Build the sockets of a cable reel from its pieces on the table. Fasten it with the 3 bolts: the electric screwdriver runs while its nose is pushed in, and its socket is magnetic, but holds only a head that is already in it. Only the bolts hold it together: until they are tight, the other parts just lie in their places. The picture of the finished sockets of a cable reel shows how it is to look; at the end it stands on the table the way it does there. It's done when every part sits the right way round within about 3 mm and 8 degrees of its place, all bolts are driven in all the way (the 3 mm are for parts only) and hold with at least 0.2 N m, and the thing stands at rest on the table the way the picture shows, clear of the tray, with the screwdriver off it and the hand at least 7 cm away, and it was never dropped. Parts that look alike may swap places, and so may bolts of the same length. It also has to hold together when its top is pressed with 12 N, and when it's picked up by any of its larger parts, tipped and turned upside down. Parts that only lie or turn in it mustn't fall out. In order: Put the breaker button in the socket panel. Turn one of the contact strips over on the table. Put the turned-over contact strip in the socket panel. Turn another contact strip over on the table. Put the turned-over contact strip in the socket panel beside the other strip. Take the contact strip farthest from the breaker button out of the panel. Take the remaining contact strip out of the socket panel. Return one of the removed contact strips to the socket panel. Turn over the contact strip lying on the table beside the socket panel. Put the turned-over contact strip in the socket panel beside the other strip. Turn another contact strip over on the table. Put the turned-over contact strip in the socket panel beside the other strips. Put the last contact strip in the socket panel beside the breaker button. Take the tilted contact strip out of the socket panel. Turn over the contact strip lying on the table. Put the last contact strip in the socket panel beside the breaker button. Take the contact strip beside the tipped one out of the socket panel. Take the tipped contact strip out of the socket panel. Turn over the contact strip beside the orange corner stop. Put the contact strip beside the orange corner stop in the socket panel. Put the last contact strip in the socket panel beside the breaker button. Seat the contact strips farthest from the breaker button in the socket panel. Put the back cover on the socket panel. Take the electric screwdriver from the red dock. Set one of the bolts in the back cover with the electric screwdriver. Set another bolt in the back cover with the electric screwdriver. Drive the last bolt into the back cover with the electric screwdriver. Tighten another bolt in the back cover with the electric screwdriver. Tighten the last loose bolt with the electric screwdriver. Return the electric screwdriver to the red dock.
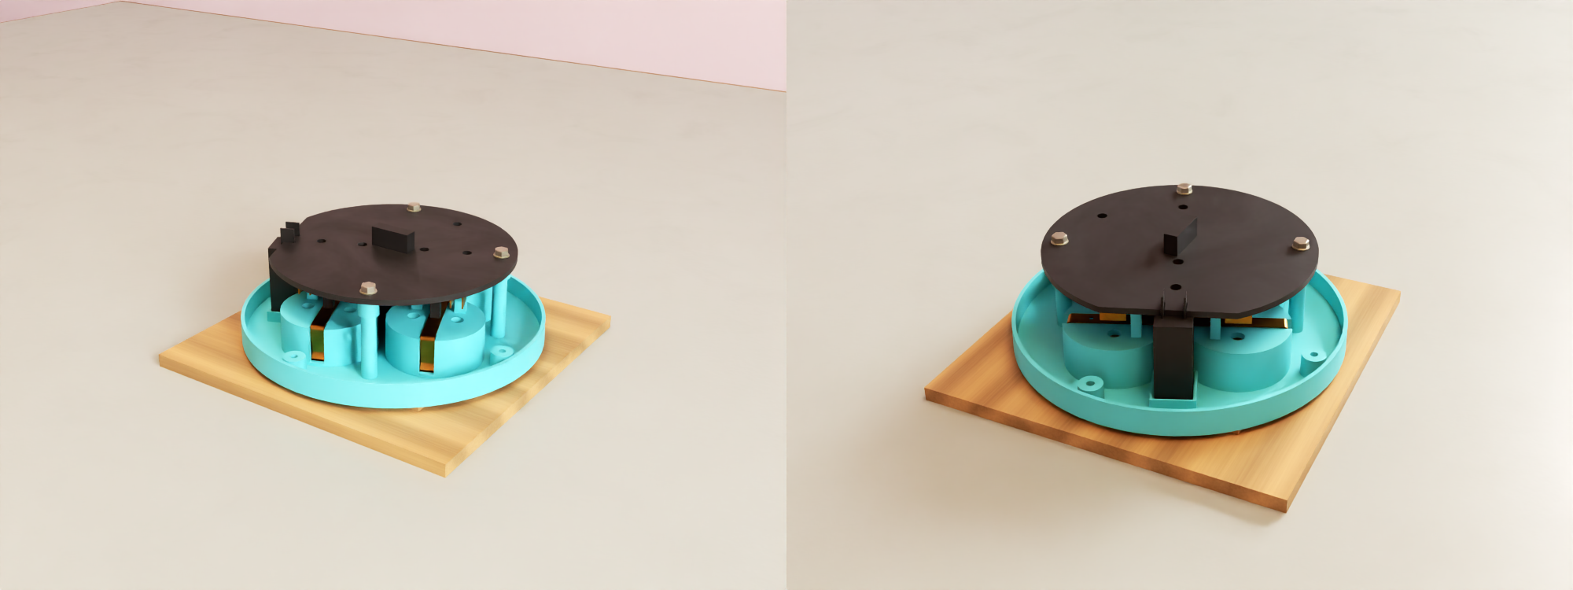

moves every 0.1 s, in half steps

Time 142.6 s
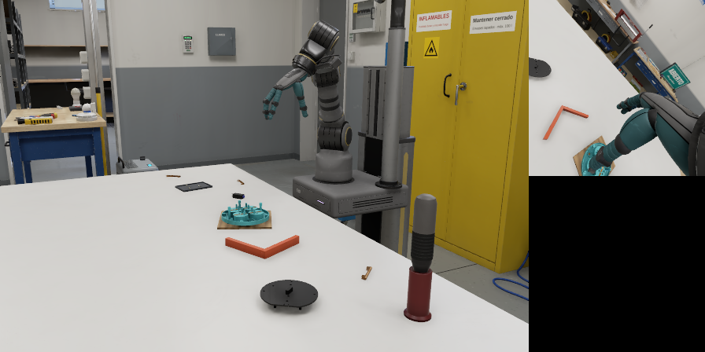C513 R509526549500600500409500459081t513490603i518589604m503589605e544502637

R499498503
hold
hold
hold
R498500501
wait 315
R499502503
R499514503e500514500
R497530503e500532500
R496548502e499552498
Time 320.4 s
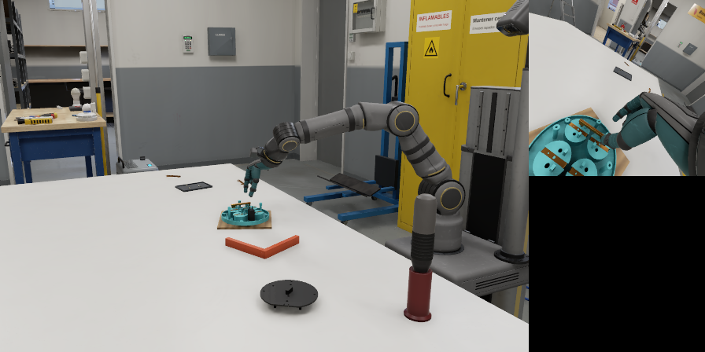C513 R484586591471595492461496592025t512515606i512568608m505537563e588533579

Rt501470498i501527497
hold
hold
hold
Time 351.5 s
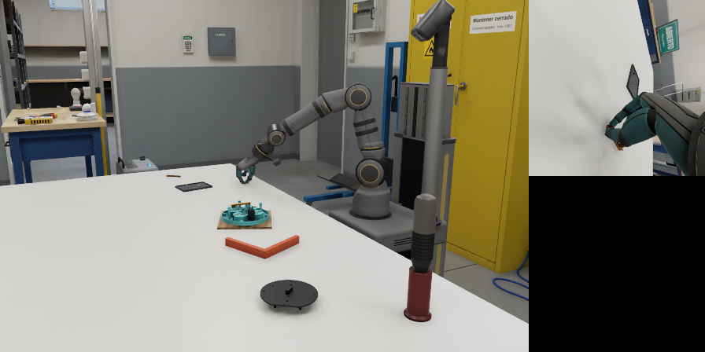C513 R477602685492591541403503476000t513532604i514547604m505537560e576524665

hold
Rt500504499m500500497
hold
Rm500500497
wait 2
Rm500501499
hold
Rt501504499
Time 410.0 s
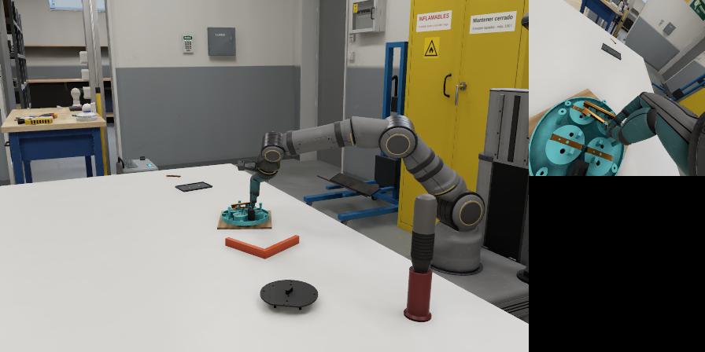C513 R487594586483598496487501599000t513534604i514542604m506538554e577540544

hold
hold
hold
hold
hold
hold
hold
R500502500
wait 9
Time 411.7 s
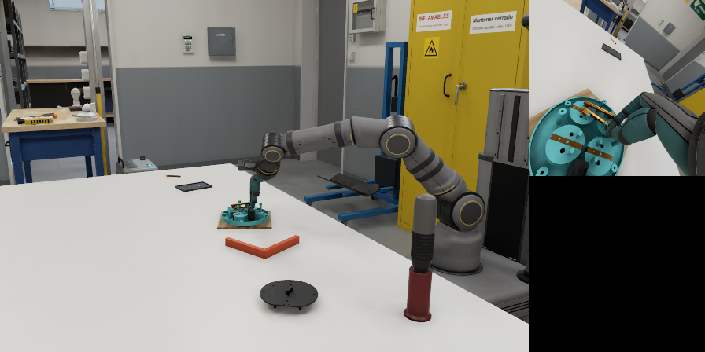C513 R487594586483598496486501599000t513534604i514542604m506538554e577540544

hold
hold
hold
hold
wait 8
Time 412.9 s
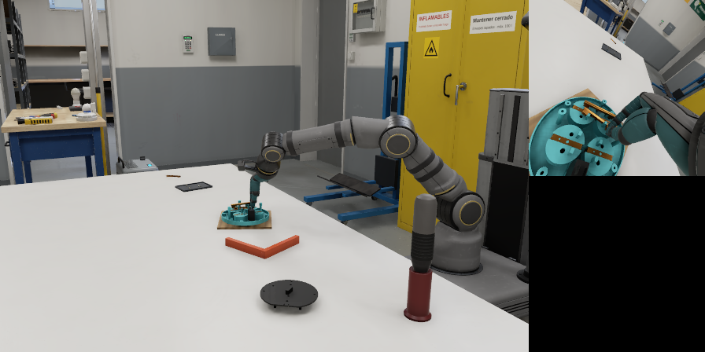C513 R487594586483598496486501599000t513534604i514542604m506538554e577540544

hold
hold
hold
hold
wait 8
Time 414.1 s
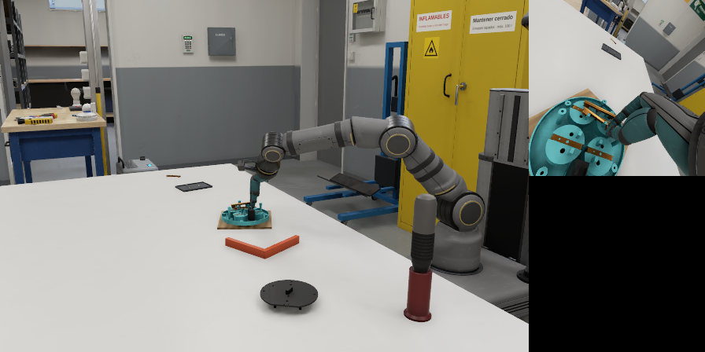C513 R487594586483598496486501599000t513534604i514542604m506538554e577540544

hold
hold
hold
hold
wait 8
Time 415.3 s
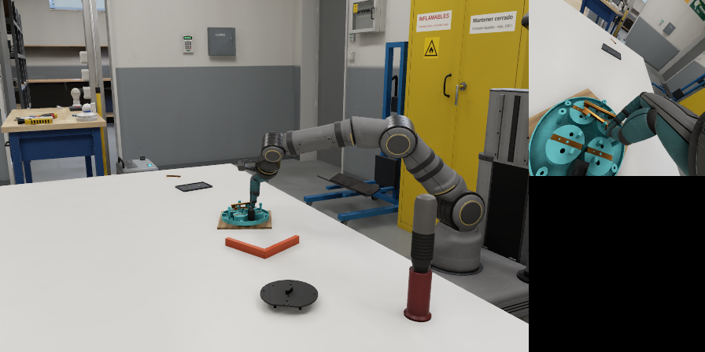C513 R487594586483598496486501599000t513534604i514542604m506538554e577540544

hold
hold
hold
hold
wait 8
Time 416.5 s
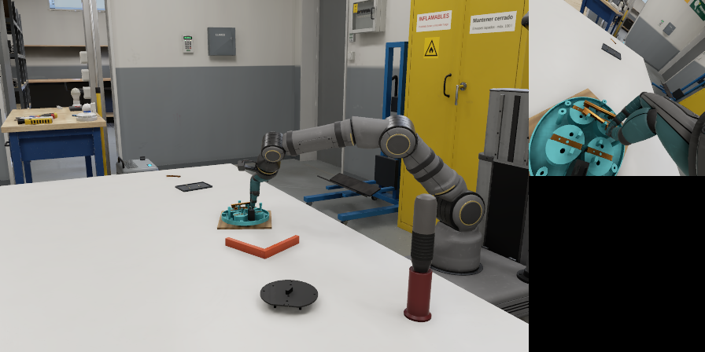C513 R487594586483598496486501599000t513534604i514542604m506538554e577540544

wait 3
R501502502
hold
R503502503
hold
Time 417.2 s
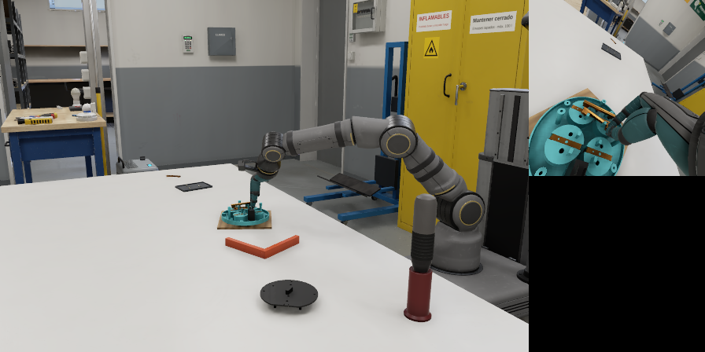C513 R488594586483598496486501599000t513534604i514542604m506538554e578539544

R505502502
hold
R503500503
hold
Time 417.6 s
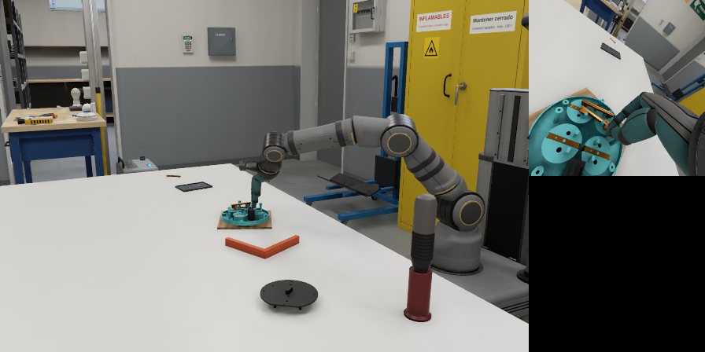C513 R488594586483598496487501599000t513534604i514542604m506538554e578539544

R503502501
hold
hold
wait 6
Re495506489
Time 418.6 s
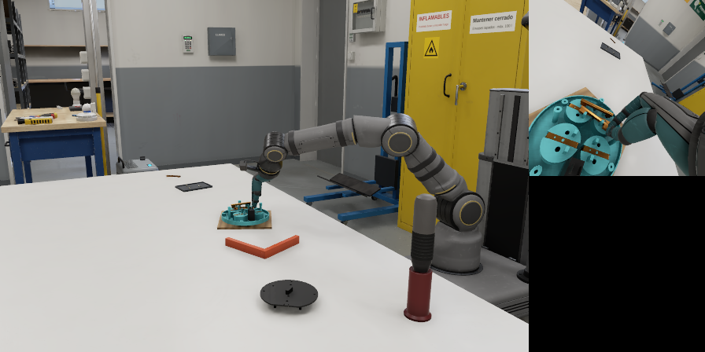C513 R489595587483598496487501599000t513534604i514542604m506538554e578539544

hold
R500500500
hold
hold
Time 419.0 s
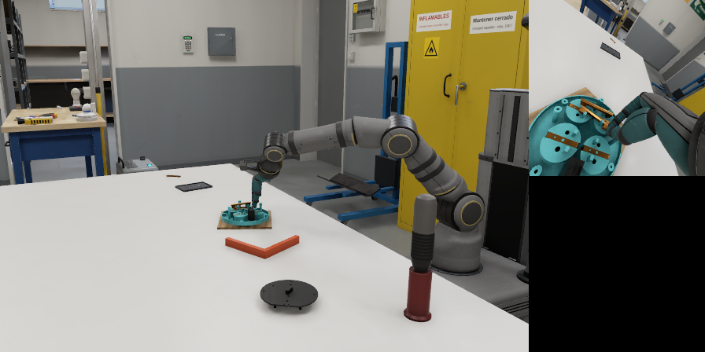C513 R489595587483598496486501599000t513534604i514542604m506538554e578539543

hold
hold
hold
hold
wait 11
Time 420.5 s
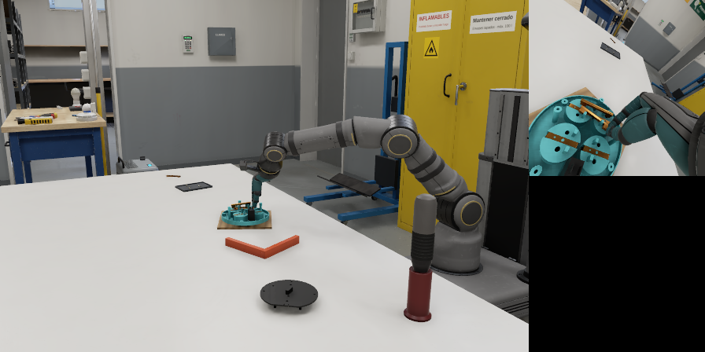C513 R489595587483598496487501599000t513534604i514542604m506538554e578539543

hold
hold
hold
hold
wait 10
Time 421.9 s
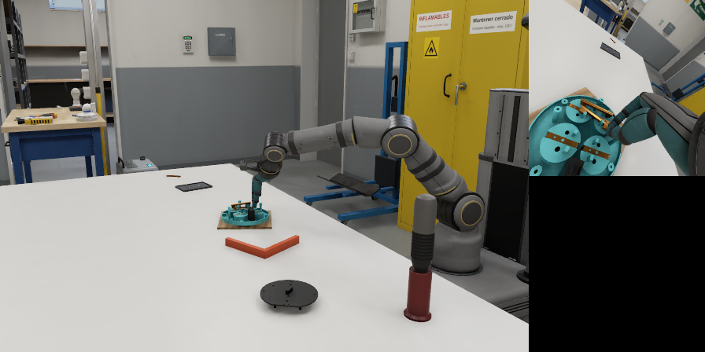C513 R489595587483598496487501599000t513534604i514542604m506538554e578539543

hold
hold
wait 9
R498498501
R498490501
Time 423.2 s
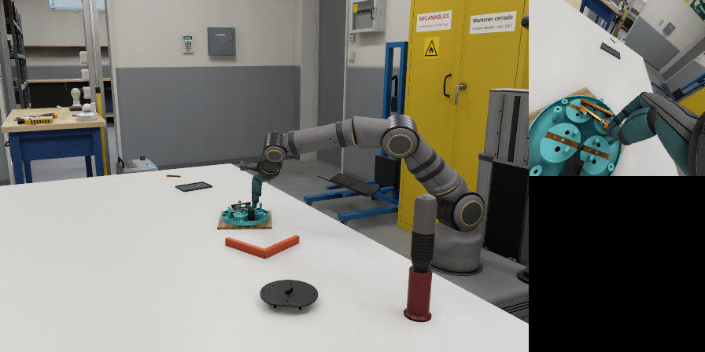C513 R489594587483598496487501599000t513534604i514542604m506538554e578539543

R499482503499496503500i501497499
R495480509497486510500t500502500i500499500m500500502
R492482516494476517500t500498500i499504500m500499506
R487486522492468523500t500496501i499506501m500499506
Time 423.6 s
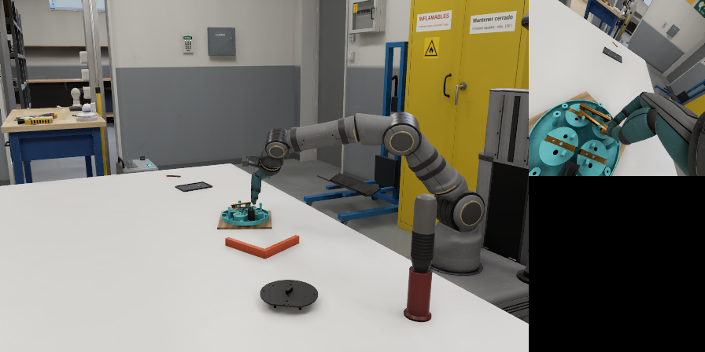C513 R488592588479598494480502598000t513533604i514544605m506537557e580537544

R487488520491466525500m500498504
R488490518492470523500m500499503
R491494515492476518500m500500502
R493496509t500499500
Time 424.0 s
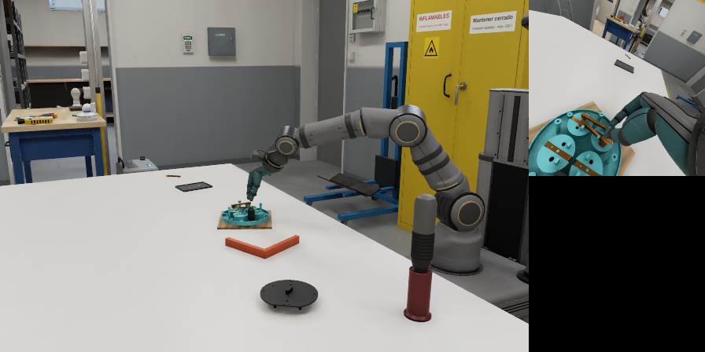C513 R485590590469594484463503593000t513530605i513549606m506536562e585533549

R498498505498494505500
hold
hold
hold
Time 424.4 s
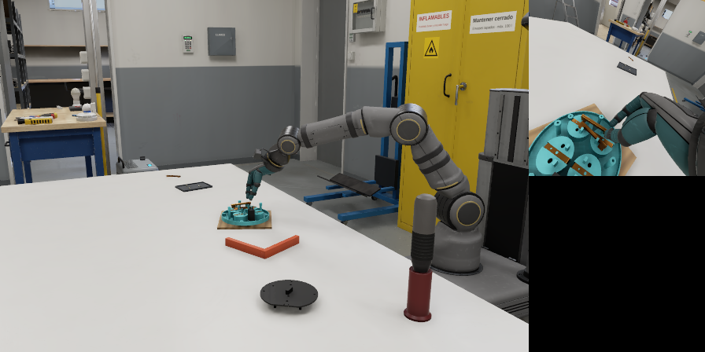C513 R485590591467593483460503592001t512529605i513549606m506536562e586533550

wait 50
R498500501
R498506501
R498512501
R498514501499500503500
R498514501
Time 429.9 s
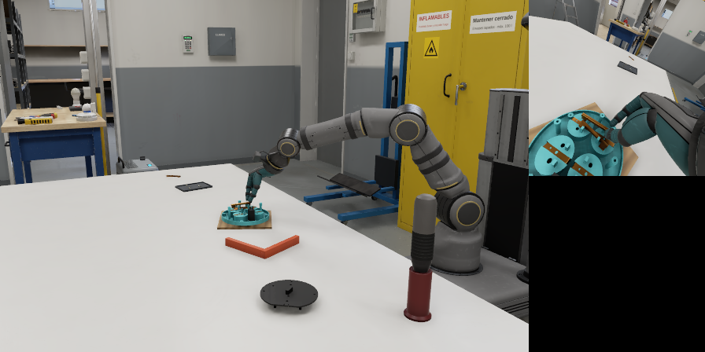C513 R485592591466593482460503592001t512529605i513549606m506536562e585533550

R500514500
R500514500500500500500
R500512500
R500510500
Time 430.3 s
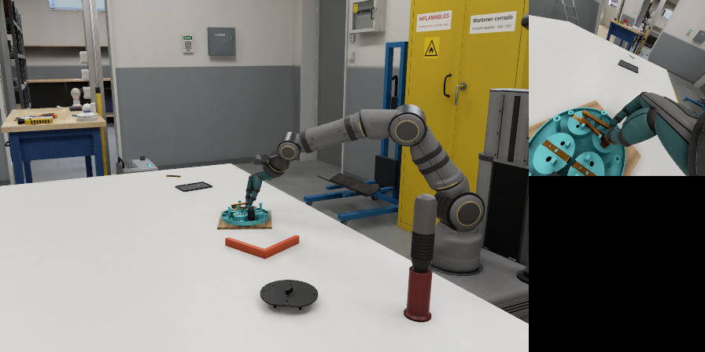C513 R484594591466592482460503592001t512529605i513549606m506536562e585533550

R500508500
hold
hold
hold
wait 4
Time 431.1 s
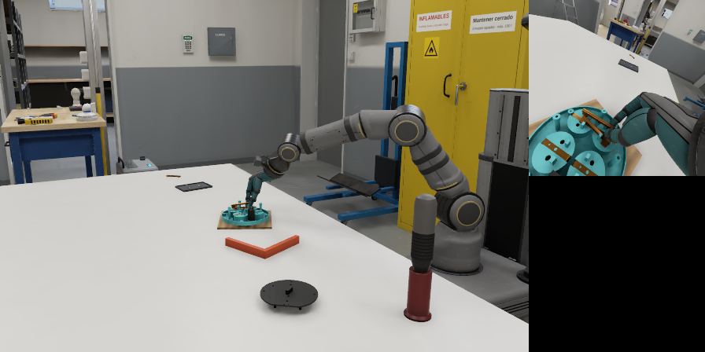C513 R485595591466592482460503592000t513530604i513549606m506536562e585533550

hold
Rt500499500
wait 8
Rt500498501
hold
hold
Rt500501500i500498500
Rt500505500i500494500
Rt500506500i501494500
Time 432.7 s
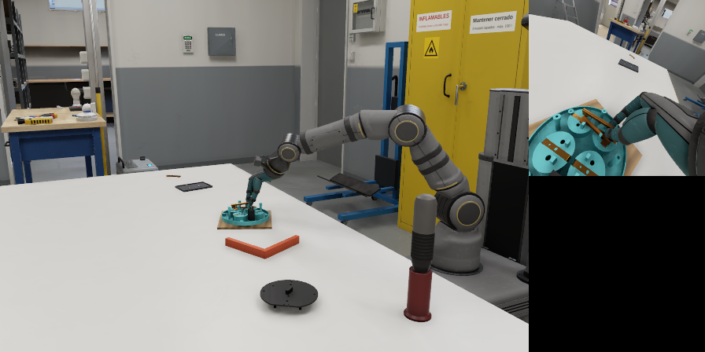C513 R485595591466592482460503592000t513531605i513547606m506536562e585533550

Rt500503500i501495499
Rt501505498i501494498
Rt501508497i501492497m500500497
hold
Rt501509497i502490497m500500497
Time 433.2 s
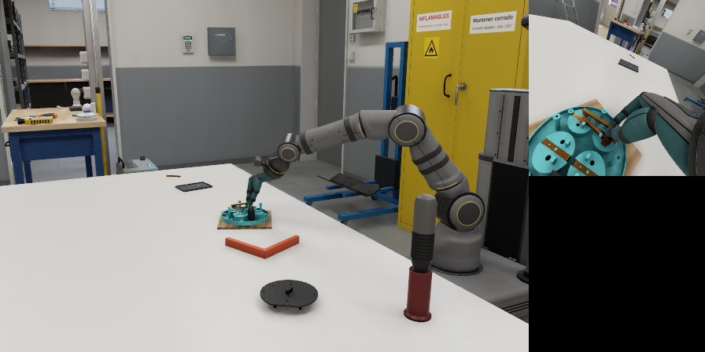C513 R485595591466592482460503592000t513532605i514546606m506536560e585533550

Rm500500497
hold
Rm500500497
hold
Rm500500498
Rm500501498
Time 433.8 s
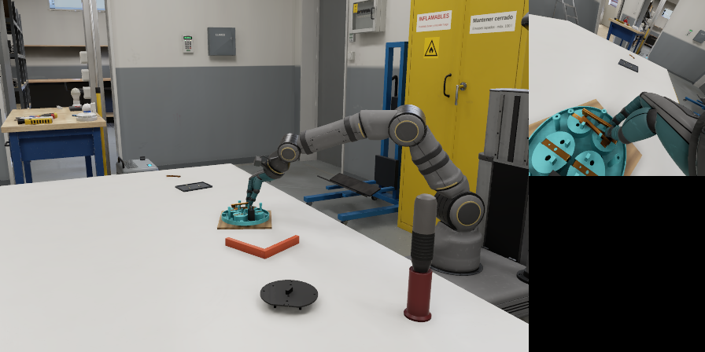C513 R485595591466592482460503592000t513532605i514546606m506537555e585533550

hold
Ri501491497
R500500500497498499500
R498500501492494497500
R497500503484490493500
R495500504479486491500
